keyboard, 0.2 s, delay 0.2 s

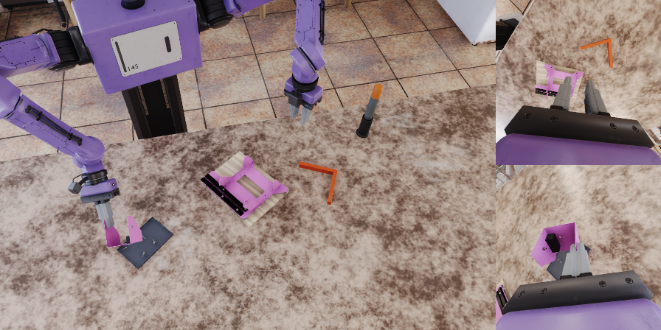R -403 1051 531, 21 69 -69, -97 22 -7, 0. L 149 885 793, 1 100 -1, 75 -1 -66, 28. Base. Camera 1932, 0 82 57, 100 0 0

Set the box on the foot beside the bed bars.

R> d34 r1 w32 i9 e6 l2 x1
